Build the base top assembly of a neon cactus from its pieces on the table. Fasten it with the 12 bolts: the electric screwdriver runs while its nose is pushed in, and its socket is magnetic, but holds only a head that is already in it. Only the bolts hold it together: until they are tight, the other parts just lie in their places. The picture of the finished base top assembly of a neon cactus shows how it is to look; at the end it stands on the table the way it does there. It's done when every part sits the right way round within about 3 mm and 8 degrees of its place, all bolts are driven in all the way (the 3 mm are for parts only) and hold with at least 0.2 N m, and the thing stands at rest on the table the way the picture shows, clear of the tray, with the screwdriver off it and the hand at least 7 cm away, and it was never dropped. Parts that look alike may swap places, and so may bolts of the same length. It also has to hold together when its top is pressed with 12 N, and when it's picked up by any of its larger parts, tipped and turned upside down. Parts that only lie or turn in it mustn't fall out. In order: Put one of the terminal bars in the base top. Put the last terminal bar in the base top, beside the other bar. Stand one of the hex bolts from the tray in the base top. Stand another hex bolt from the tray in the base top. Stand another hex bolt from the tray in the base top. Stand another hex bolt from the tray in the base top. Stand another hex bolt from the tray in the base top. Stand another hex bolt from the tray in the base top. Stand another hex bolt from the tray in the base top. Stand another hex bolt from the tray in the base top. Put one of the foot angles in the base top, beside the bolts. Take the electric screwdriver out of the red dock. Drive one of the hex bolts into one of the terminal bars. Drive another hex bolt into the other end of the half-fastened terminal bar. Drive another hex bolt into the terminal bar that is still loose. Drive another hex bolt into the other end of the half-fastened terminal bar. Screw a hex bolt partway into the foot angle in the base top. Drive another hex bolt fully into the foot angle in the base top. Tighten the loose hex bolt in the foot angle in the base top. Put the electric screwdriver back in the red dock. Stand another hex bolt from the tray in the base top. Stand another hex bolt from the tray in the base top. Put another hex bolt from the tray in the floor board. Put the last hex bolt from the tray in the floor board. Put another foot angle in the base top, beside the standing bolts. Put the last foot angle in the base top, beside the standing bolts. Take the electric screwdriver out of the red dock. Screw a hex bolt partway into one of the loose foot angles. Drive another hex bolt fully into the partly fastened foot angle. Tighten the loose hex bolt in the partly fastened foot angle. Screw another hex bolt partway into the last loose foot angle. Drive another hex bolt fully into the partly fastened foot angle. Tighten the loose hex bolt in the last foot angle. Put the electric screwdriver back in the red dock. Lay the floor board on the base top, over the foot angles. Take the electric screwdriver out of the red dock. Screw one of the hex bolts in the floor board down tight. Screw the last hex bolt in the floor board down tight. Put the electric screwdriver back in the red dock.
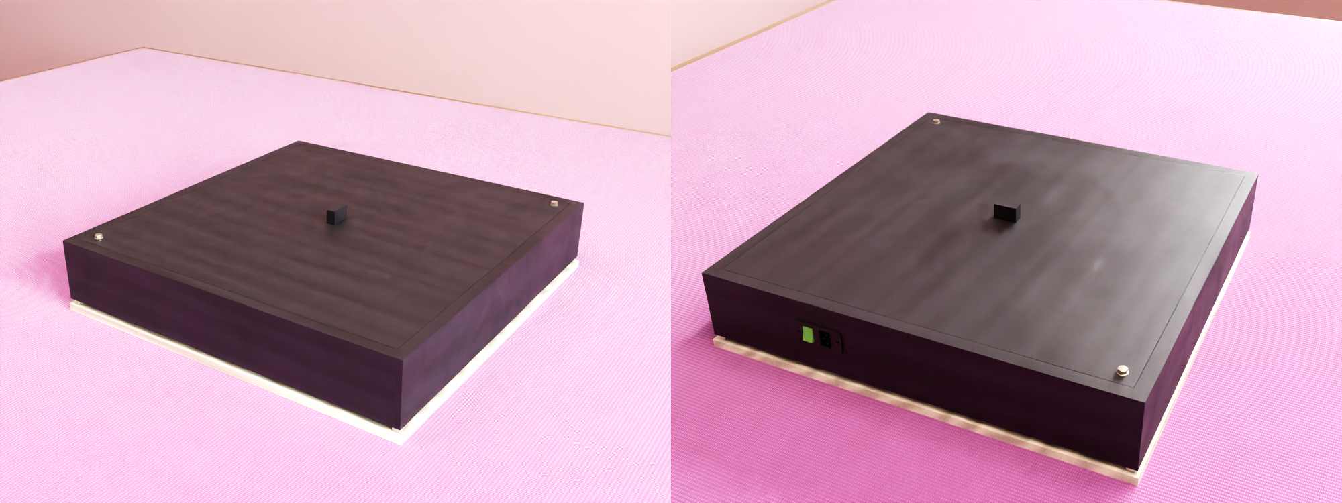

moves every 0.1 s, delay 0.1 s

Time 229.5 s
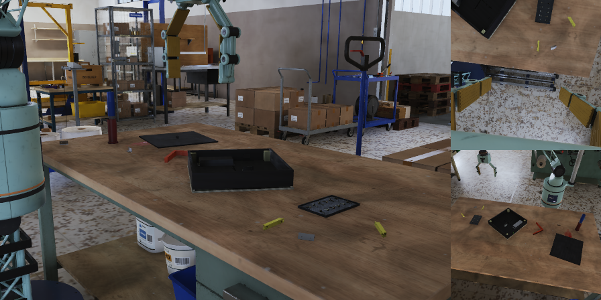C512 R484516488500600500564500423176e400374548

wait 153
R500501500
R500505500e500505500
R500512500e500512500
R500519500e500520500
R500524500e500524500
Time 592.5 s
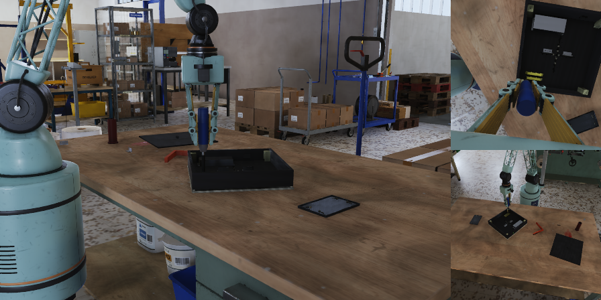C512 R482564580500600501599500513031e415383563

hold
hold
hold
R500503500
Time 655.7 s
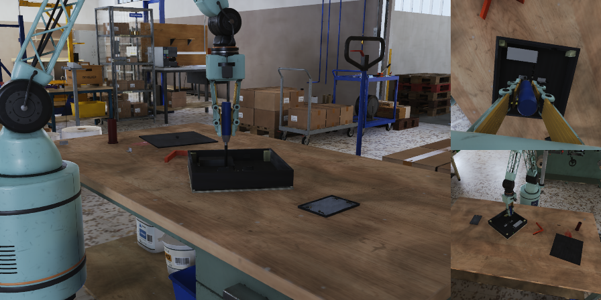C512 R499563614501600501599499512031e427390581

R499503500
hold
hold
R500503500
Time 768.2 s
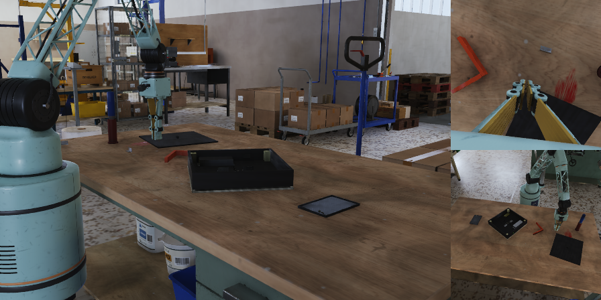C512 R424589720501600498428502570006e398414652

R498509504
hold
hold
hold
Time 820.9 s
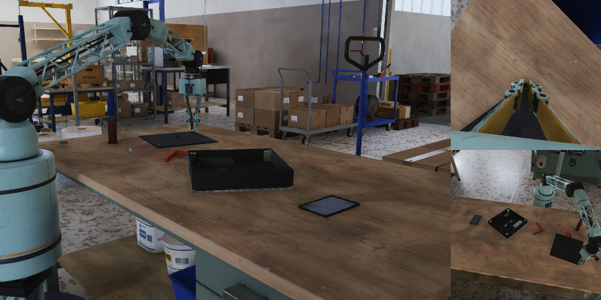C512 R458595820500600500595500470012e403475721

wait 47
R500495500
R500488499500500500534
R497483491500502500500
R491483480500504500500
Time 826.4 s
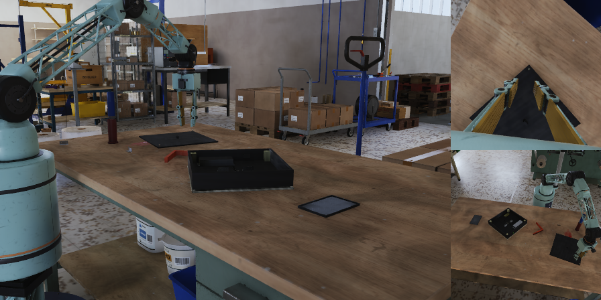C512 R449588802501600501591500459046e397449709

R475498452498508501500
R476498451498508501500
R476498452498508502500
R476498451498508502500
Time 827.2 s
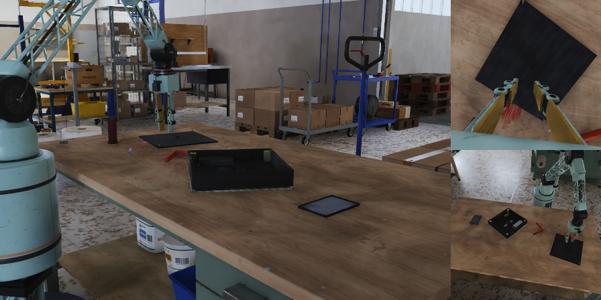C512 R427587759501600502578500438046e385418686

R476500451498508502500
R475499451497508501500
R475499451497508501500
R475500450498509502500
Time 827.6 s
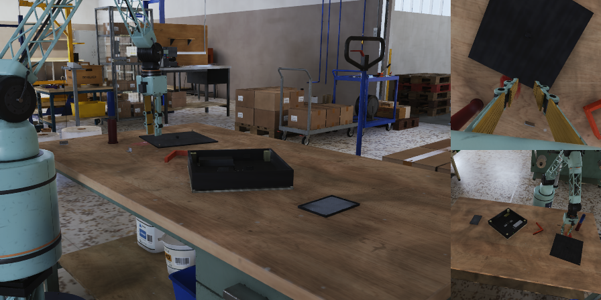C512 R416587738501600502570501429046e380408675

R476500450498509502500
R477500455498508501500
R481500463497506501500
R486500472497504501500
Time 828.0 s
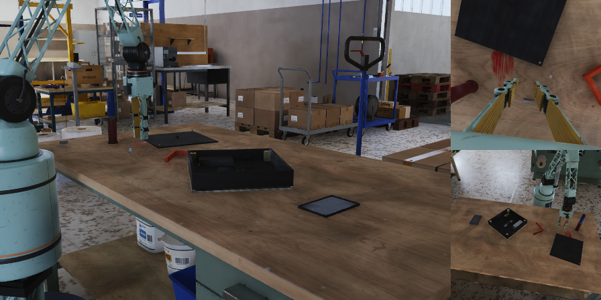C512 R406587718501600502561501421046e375400666

R491501482497503502500
R496500491498502501500
R499500495
R498499496499501501500
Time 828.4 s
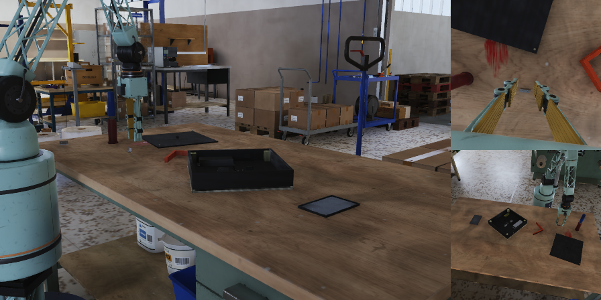C512 R404587713501600501559500419046e374399663

hold
hold
hold
hold
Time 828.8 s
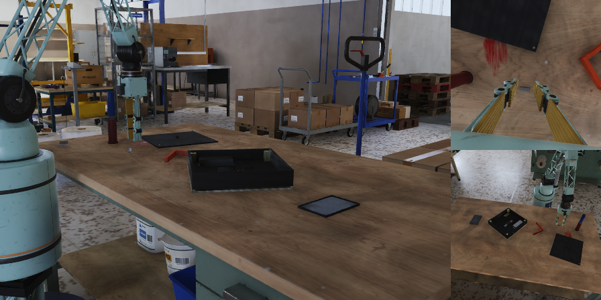C512 R403587712500600500558500418046e374399663

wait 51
R500500500500500500466
R500501499500502500500
R499501499500504500500
R499501499500508500500
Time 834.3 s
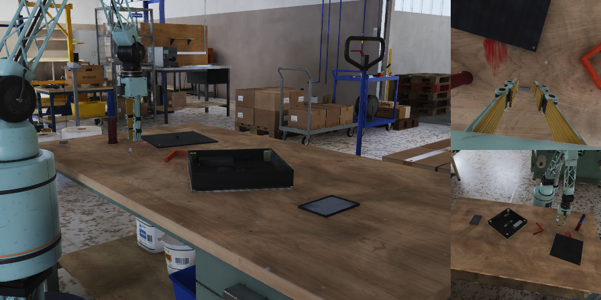C512 R403587712500600500556500417028e375399663

R500501499500511500500
R500502498500515500500
R499502497500517500500
R500502496500518500500
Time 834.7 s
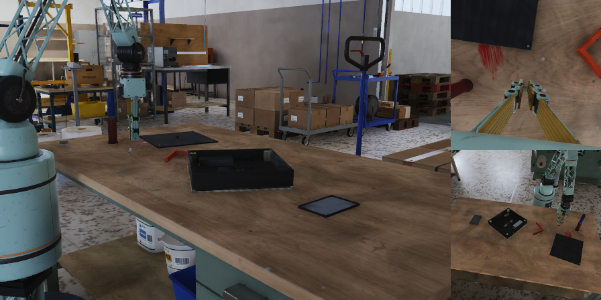C512 R403588711500600500540500408012e375399664

R500502497500519500500
R500502497500519500500
R500502497500518500500
R500502496500518500500
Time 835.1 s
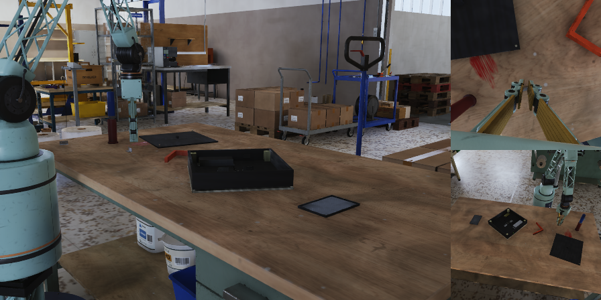C512 R403588710500600500512500401012e375399663

R499502496500518500500
R499502497500519500500
R500502497500519500500
R500502497500518500500
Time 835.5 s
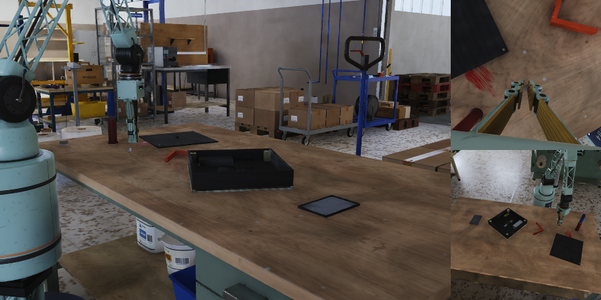C512 R403589708500600501484501401012e376399663

R500502497500518500500
R499502497499518500500
R499502496499518500500
R500502497500519500500
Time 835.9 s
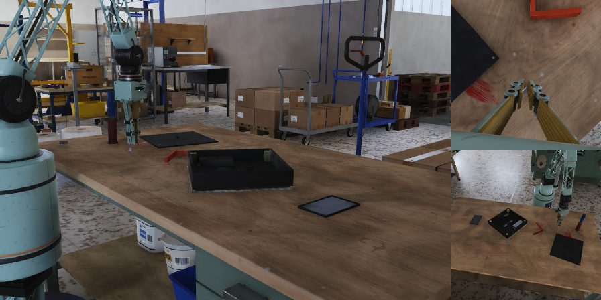C512 R403590707500600500457500410012e376399664

R500503497500519500500
R500503496500518500500
R500502496500518500500
R500501497500516500500
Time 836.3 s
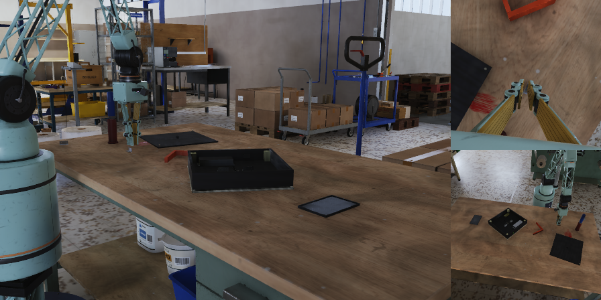C512 R402591705500600500434500425012e377400664

R500501498500513500500
R500501498500510500500
R500501499500506500500
R500500500500503500500
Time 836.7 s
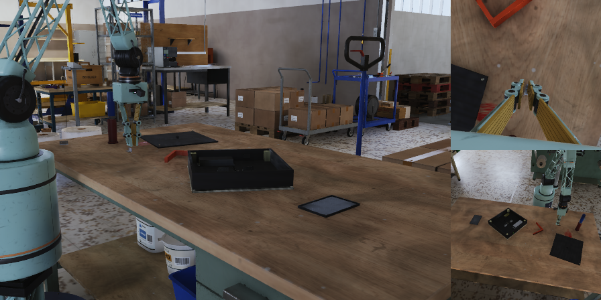C512 R402592704500600500421500439012e377400664

R500500500500502500500
R500500499500502500500
R500500499500502500500
R500500500
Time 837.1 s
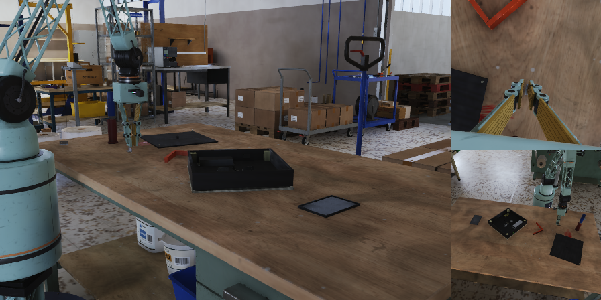C512 R402592704500600500419500442012e377400664

hold
hold
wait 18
R496504505
R492508510
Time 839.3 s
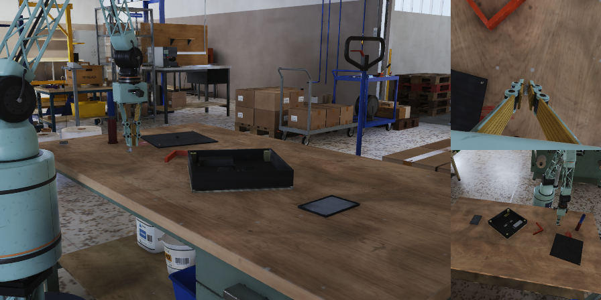C512 R402592704500600500418500442012e377400664

R493511509
R497511503
R500508500
hold
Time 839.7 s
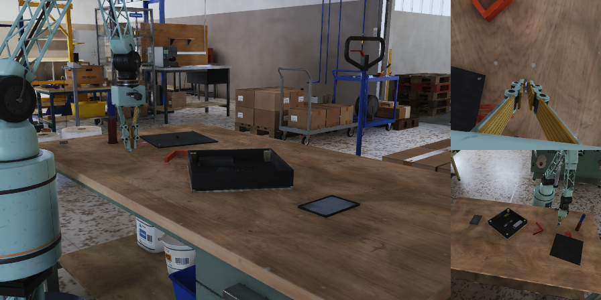C512 R400597707500600499418500442012e377403669

hold
hold
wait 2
R500500500500500500488
hold
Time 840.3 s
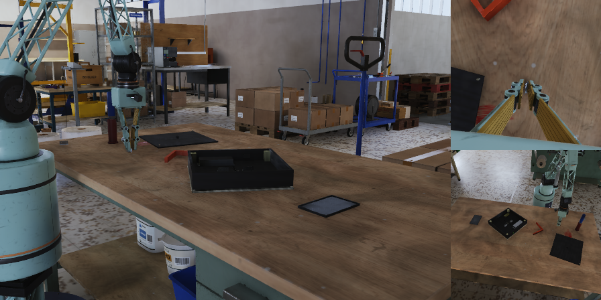C512 R400597707500600500418500442012e378403669

hold
hold
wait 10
R500499500
R500493500
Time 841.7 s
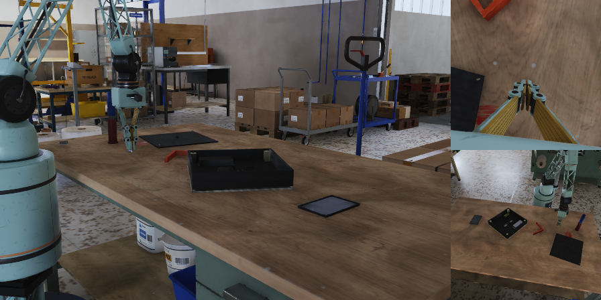C512 R400597707500600500418500442000e378403669

R501486499500499500500
R506482495500496500500
R512482489500492500500
R519487482500487500500
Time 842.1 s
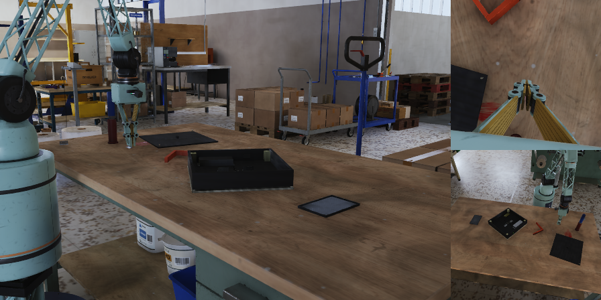C512 R402591705501600500421501439000e376398662

R525492476499483500500
R527496474499482500500
R526496474499482499500
R526496475499482498500
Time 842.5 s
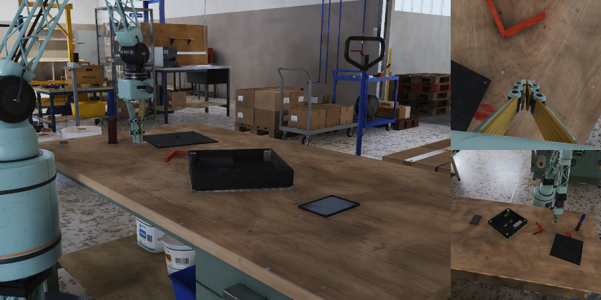C512 R412587695499600501439500421000e382396653

R526496474498482499500
R526496474498482499500
R527496475498482499500
R527496475499481498500
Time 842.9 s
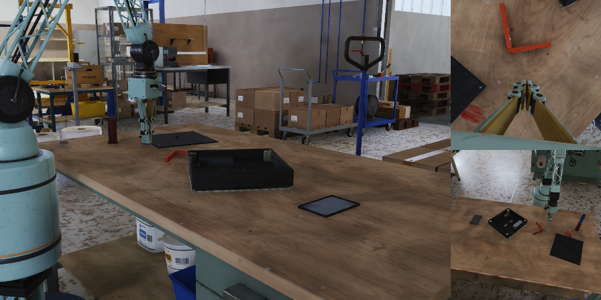C512 R424585685499600501463501407000e388395645

R527496475499481498500
R527496474498482499500
R527495474498482499500
R528496474498481499500
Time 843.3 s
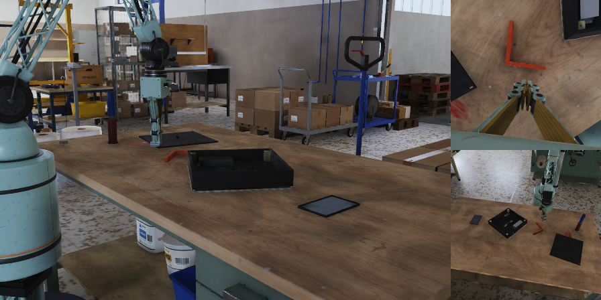C512 R435583674499600501490501401000e394395637

R527497474499481498500
R527497474499482498500
R527495474498482498500
R528496475498482499500
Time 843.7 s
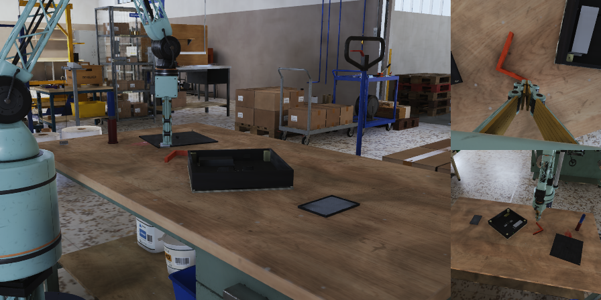C512 R447582662499600502518502402000e399394630

R528496475498482499500
R528497474499482499500
R528497474499482498500
R527497474498481499500
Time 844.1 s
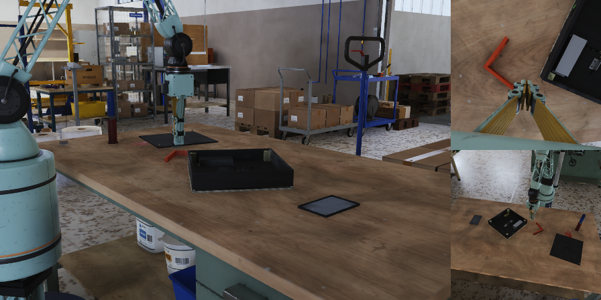C512 R459580652499600502544502410000e404395623

R526495474498481499500
R526495474498482499500
R525496474499482498500
R526496475499482498500
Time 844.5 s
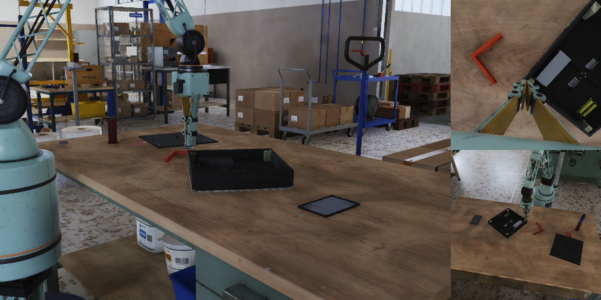C512 R470578640498600501568502426000e409396616

R527496475499482499500
R527495475498482499500
R527496475499482499500
R527496475499482499500
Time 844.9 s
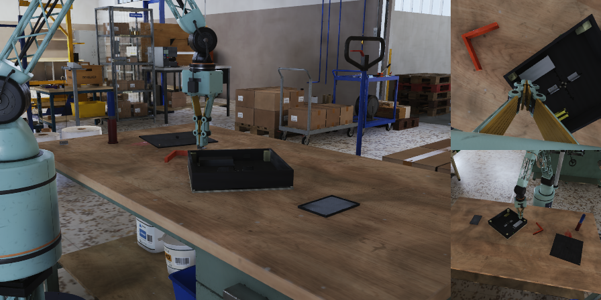C512 R482576630499600501585502448000e414398609

R528496475499482499500
R527495475499482499500
R527495476499482498500
R527497475499482499500
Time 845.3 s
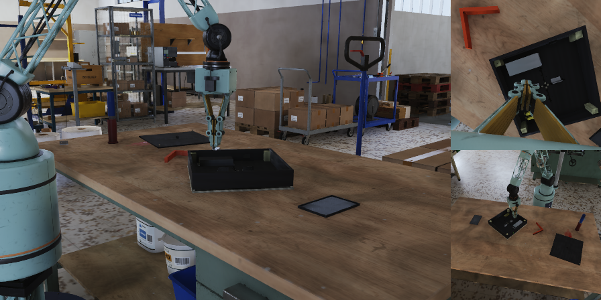C512 R494574619498600501596502474000e419401603

R527499474499482499500
R526506475499482499500
R525512477499482498500
R520524482499486498500
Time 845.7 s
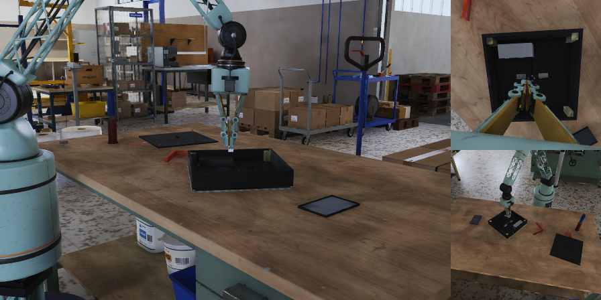C512 R505574608498600501600502501000e427405598

R512532487499492498500
R506529494499496498500
R501519499
R499508501
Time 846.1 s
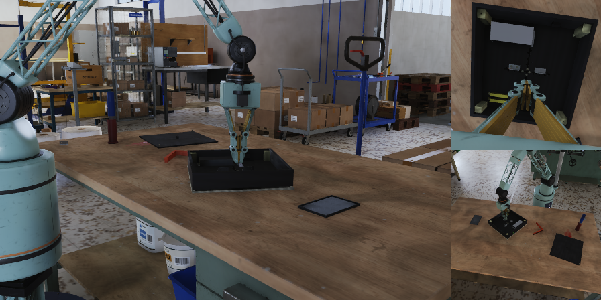C512 R510586603498600501599502513000e435412597

R500503501
hold
hold
hold
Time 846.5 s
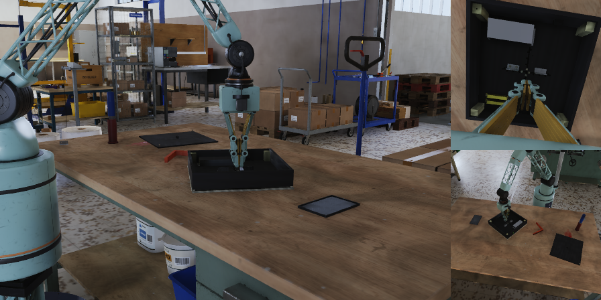C512 R510587603500600500599500513000e435412597

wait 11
R500501500
R500506500
R500511500
R500510500
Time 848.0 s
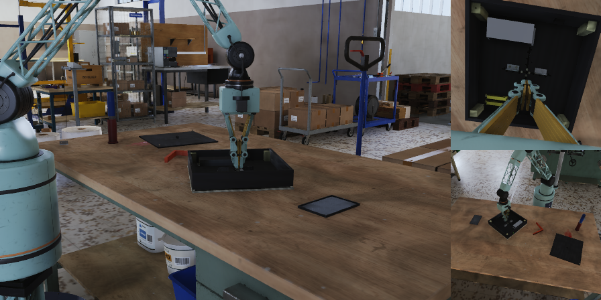C512 R510590603499600500599501513000e436413597

R500506500
R500503500
hold
hold
